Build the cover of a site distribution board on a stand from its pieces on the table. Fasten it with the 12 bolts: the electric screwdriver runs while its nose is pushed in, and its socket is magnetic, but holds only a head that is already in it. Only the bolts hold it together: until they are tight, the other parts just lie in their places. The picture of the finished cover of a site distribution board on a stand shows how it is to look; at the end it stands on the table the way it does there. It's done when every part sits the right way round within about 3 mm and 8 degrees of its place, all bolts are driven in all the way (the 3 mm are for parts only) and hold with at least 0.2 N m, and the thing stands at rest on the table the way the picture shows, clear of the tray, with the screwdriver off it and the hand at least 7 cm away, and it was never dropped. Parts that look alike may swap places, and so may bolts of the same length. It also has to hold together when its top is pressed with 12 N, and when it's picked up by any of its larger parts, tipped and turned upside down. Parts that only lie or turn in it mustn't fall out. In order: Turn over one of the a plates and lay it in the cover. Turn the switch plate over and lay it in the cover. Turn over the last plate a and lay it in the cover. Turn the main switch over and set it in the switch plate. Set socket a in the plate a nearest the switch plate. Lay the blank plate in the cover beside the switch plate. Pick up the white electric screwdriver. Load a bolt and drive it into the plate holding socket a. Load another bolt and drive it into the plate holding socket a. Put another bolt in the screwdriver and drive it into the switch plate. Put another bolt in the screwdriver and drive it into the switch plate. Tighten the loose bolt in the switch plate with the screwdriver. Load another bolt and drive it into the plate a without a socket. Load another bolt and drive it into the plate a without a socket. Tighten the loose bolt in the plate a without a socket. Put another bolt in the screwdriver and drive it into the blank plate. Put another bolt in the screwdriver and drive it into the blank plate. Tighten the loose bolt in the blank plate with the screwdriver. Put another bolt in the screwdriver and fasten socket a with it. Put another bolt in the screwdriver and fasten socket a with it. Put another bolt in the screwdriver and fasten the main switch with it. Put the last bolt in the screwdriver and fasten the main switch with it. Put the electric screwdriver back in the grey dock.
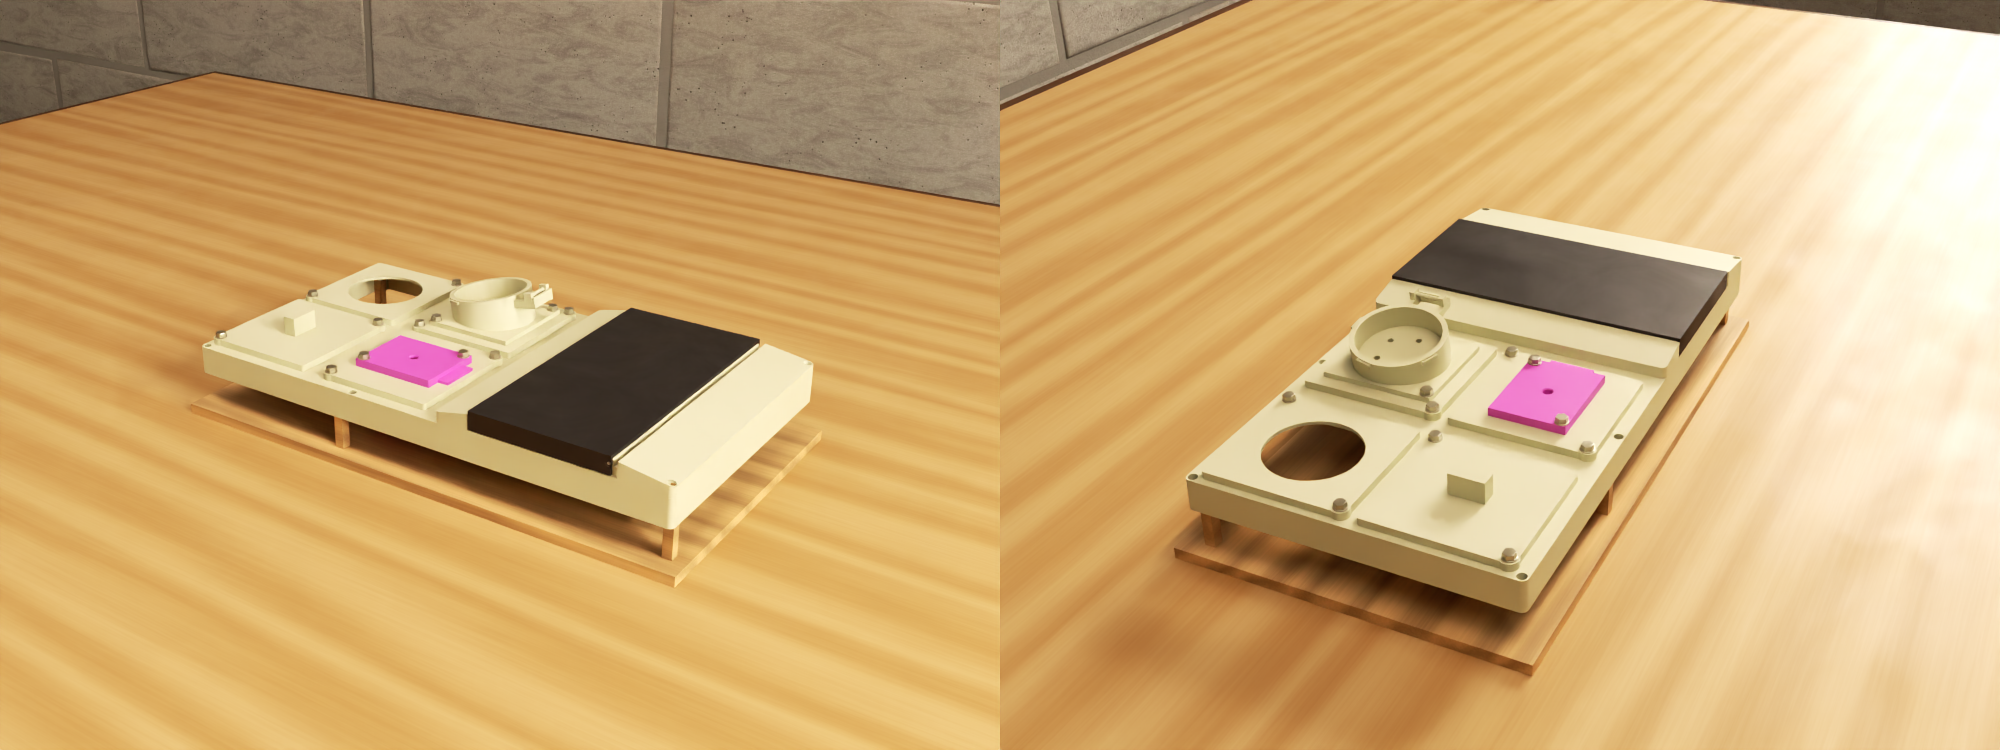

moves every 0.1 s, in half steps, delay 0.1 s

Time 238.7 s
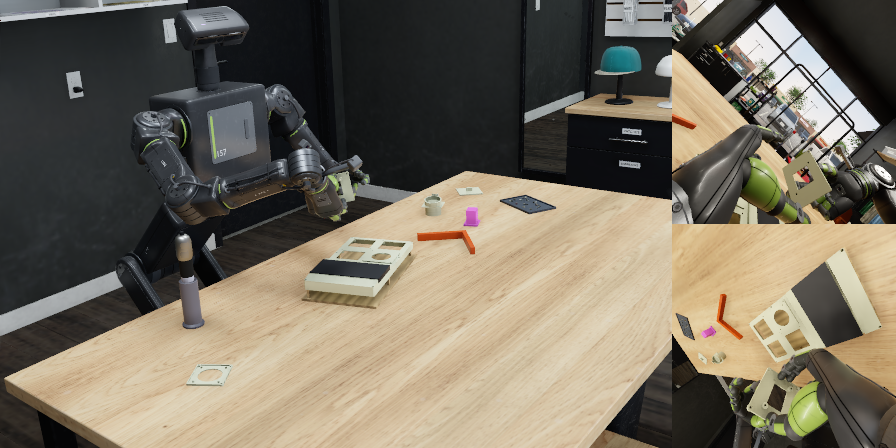C519 R492630687512504599518598493050t516514624i524576625m506583626r490543556l478542551e411623665 L493631705493495400402519506096t515512623i523395624m506394625r490460566l478461560e491665822

Lt500496501
Lt500496500i500503500m500501500
Lt500494501i500502500m500503500r500500499l501500499
Lt500492502i500502501r500500497l501500497
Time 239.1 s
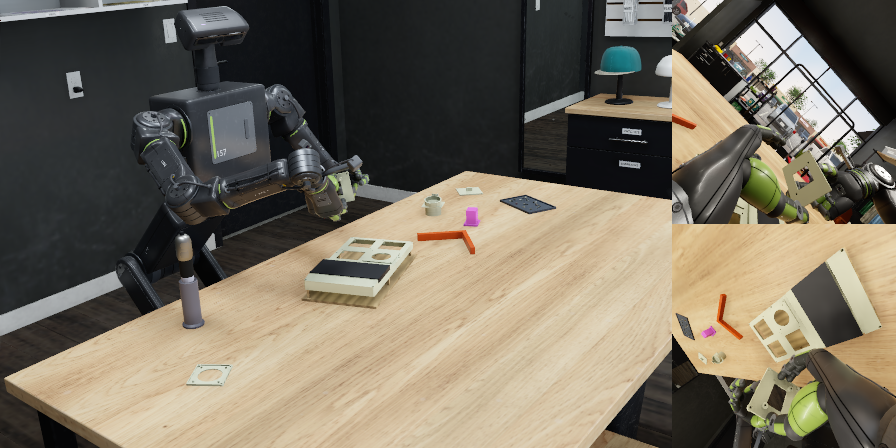C519 R492630687512504599518598493050t516514624i524576625m506583626r490543556l478542551e411623665 L493631705493495400402519506089t515505624i523402625m506399625r490460566l478461559e491665822

Lt500501500i501500500r500500501l501500500
Lt500503499i500499500l500500501
Lr500500502
hold
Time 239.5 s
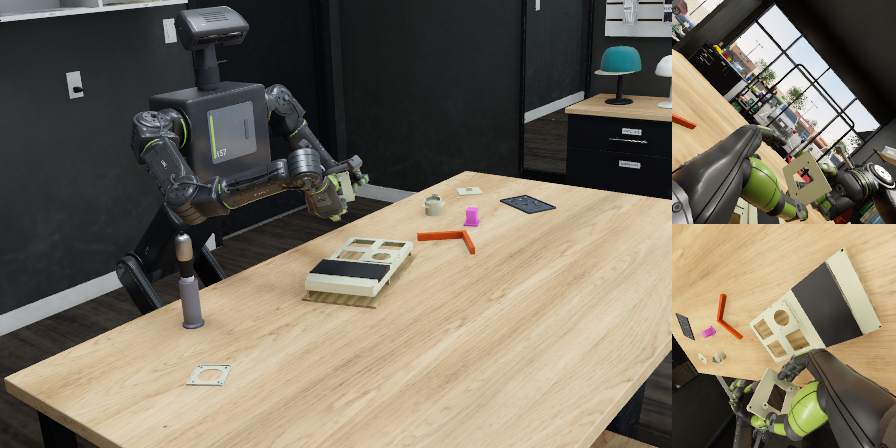C519 R492630687512504599518598493050t516514624i524576625m506583626r490543556l478542551e411623665 L493631705493495400402519506087t515504624i524402626m506402625r490460566l479461559e491665822

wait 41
L499498498
L499498494
L498498489
L496498482
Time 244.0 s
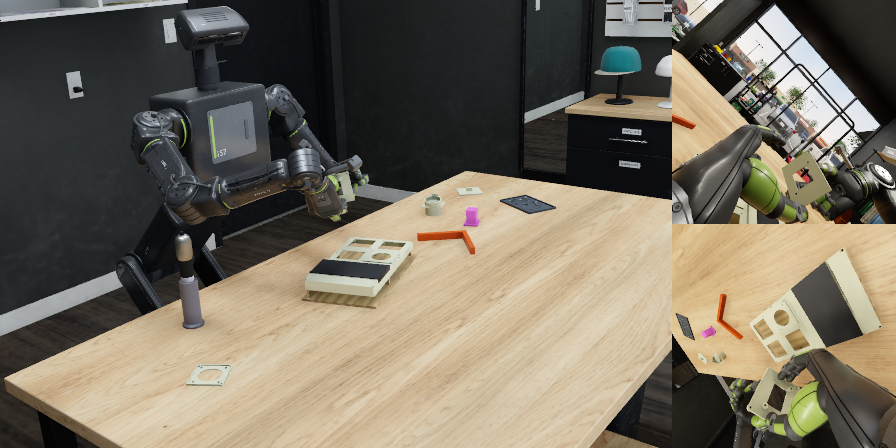C519 R492630687512504599518598493050t516514624i524576625m506583626r490543556l478542551e411623665 L493631704493495400402519506088t515505624i523402626m506402625r490460566l479461559e491665821

L494496475499500503500
L497496472e502498468
L498498473
L498496478
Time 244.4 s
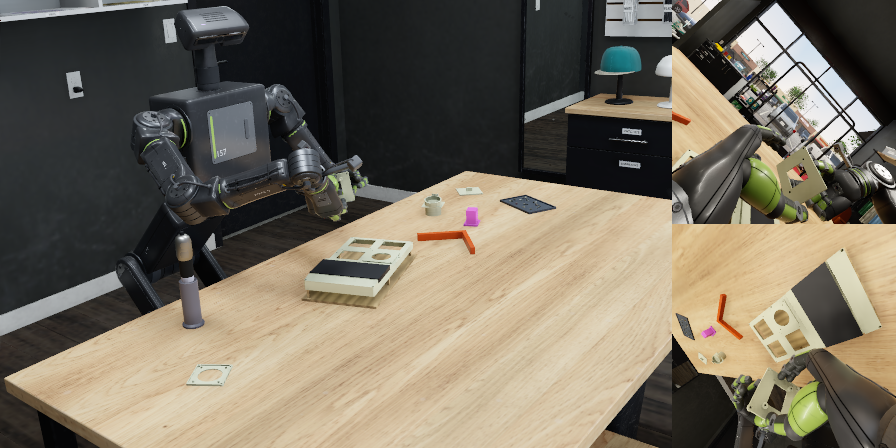C519 R491630687512504599518598493050t516514624i524576625m506583626r490543556l478542551e411623665 L493631699493495400402518506088t515505624i523402626m506402625r490460566l479461559e490665816

L497496483
L497498488
L496498490
L498496492
